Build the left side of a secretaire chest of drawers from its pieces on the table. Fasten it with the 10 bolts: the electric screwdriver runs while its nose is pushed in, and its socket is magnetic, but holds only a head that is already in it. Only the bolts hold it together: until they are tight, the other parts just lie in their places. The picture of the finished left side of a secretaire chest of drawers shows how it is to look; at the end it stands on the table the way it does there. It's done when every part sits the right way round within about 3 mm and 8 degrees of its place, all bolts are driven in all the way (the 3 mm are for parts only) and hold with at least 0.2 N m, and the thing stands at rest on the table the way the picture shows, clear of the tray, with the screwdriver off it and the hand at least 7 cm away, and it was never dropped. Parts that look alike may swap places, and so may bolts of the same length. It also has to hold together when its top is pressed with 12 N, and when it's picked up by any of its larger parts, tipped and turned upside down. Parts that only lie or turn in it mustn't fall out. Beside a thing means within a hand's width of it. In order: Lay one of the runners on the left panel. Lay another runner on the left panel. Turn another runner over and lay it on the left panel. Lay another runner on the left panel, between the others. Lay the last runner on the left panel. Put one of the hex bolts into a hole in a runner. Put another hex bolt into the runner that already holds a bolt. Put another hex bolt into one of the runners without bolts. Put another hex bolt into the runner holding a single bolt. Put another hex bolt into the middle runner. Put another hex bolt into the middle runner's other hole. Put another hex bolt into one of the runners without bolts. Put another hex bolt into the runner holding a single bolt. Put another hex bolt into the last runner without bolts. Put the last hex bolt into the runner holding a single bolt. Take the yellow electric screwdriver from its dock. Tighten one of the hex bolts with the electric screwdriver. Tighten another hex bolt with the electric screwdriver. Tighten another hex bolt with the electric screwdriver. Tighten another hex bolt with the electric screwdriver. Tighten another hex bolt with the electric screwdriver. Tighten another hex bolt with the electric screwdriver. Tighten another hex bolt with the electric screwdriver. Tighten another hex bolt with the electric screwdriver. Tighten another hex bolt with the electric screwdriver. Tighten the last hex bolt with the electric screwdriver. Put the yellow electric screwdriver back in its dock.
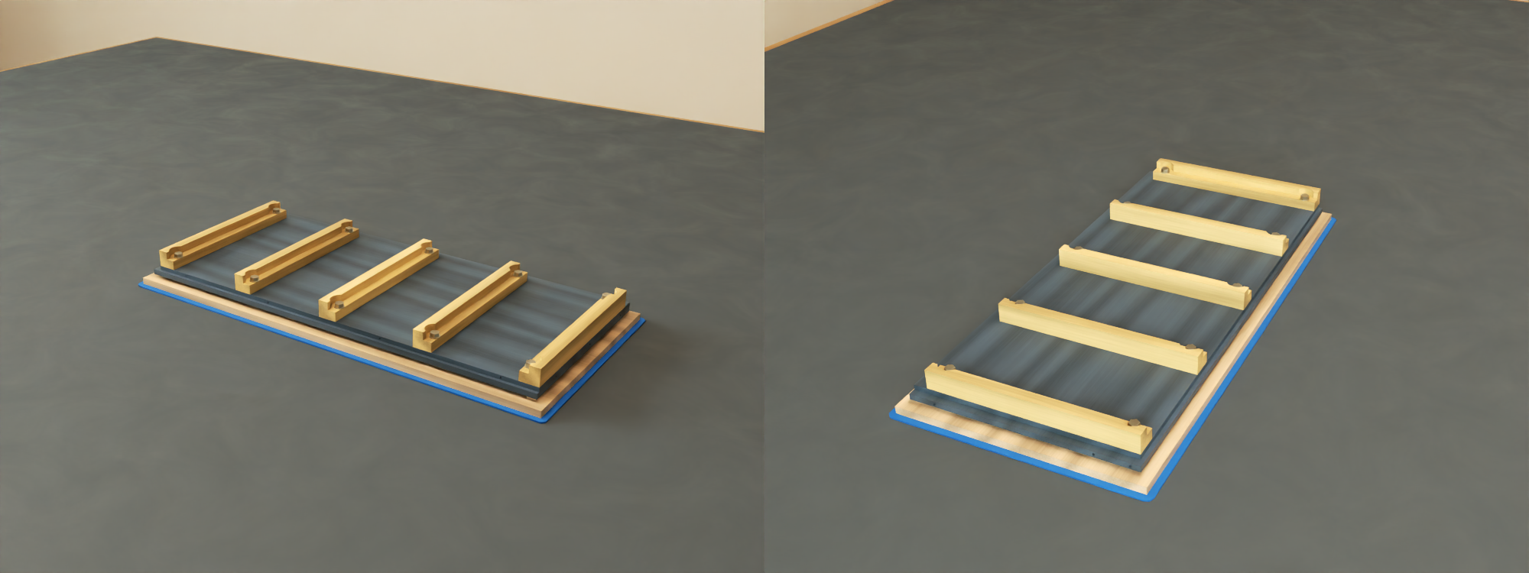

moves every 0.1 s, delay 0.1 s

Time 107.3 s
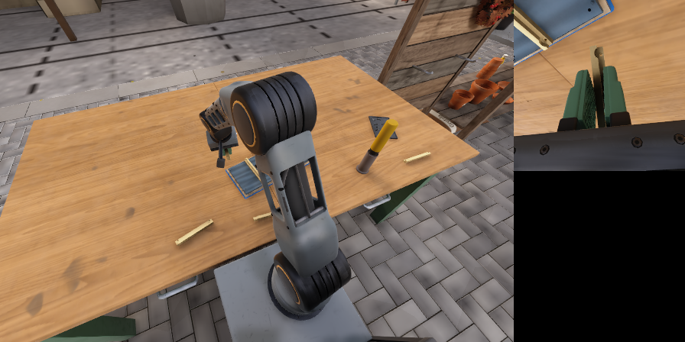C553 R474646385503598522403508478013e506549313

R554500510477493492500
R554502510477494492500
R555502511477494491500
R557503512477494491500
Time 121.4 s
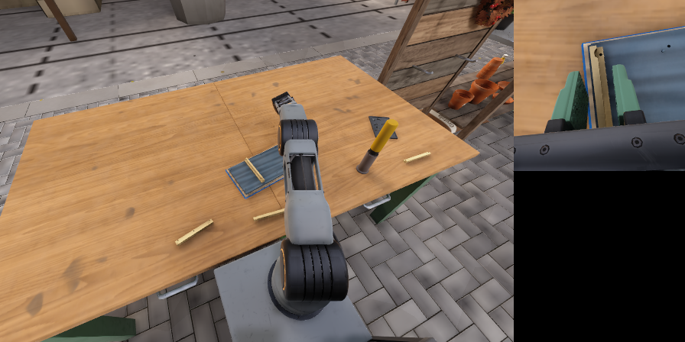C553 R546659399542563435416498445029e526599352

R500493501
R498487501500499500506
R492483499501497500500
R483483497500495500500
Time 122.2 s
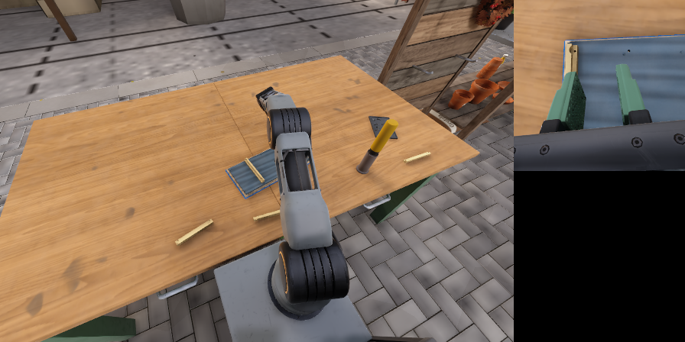C553 R532651396551564442426499433035e519587348

R452502485500484500500
R453500482500484500500
R452499479500484501500
R454499477500484501500
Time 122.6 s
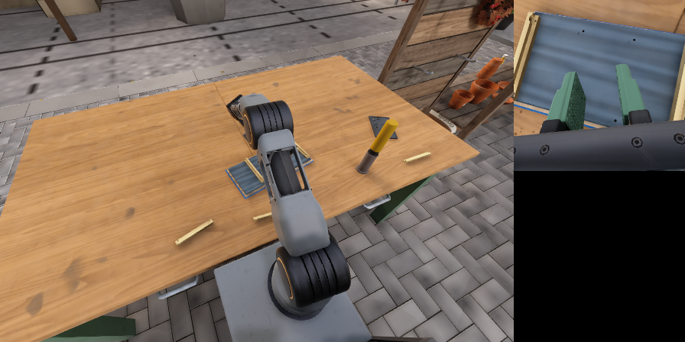C553 R512651389563564456444499417035e506579342

R457499476500484500500
R459500475500483500500
R460501473501483501500
R460501470500483501500
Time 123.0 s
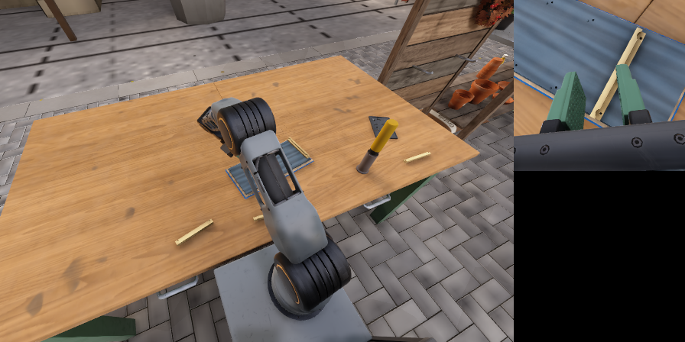C553 R493651379572564473466499406035e494572333

R461500467500483500500
R463500465500483500500
R465500462500482500500
R468501461500482500500
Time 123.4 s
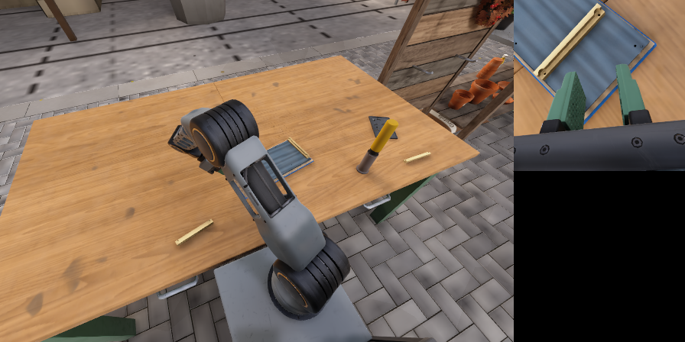C553 R477651364576564493491500400035e485567321

R470502460500481501500
R473503459500481501500
R475502458500481500500
R478501456500481500500
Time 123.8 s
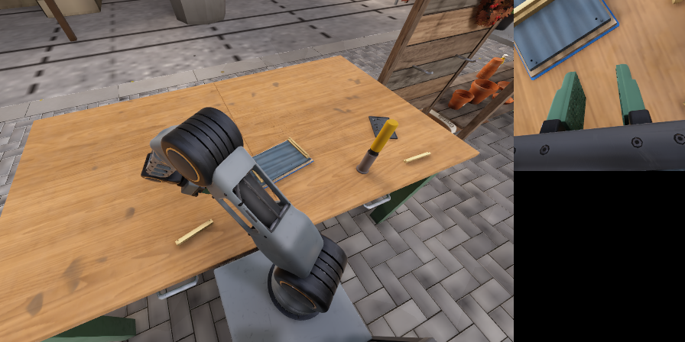C553 R465652347575564515520500402035e479561308

R482501455500481500500
R485500454500480500500
R487499455500481500500
R490499461500484500500
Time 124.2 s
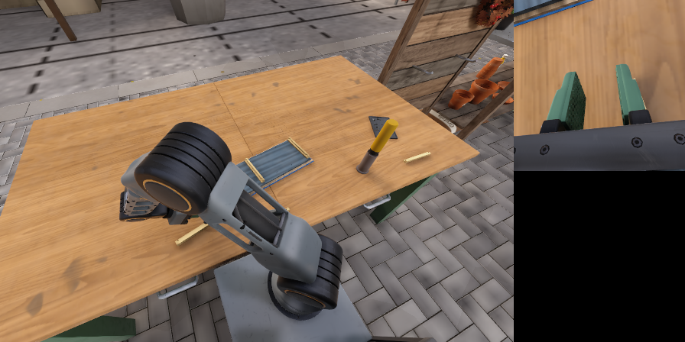C553 R457652328567564537548500412035e477557293

R493500473500489500500
R496501484499493500500
hold
R500500498
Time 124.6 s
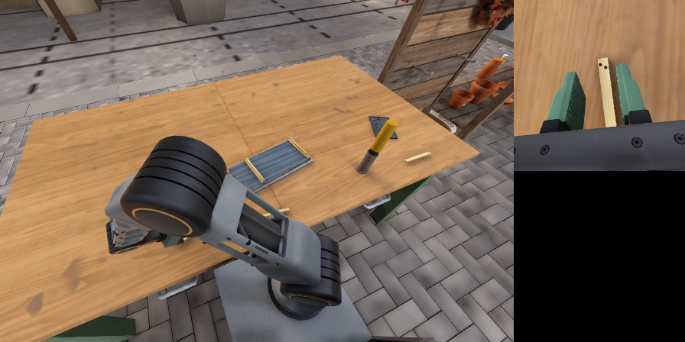C553 R455652317561564547561500420035e477555284

R500500500
hold
hold
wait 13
R500502500500500500495
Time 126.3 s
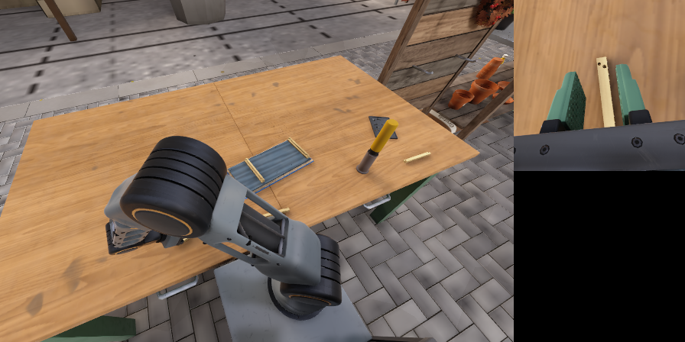C553 R455652317561564546560500420035e477555284

R500506500
R500512500
R500518500501500501500
R501519500501500501497
